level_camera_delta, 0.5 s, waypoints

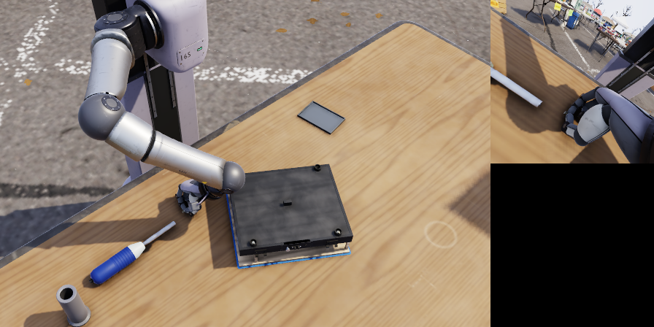R -134 1029 710, -22 95 -23, -63 5 77, 0, tips 15 33 90, 16 44 91, 6 37 57, -9 34 50. Base. Camera 1788, 1 77 64, 100 -1 0

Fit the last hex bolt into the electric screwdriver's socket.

R500465501501499500500t500503499i500497498m500500499r500500500 B500500500
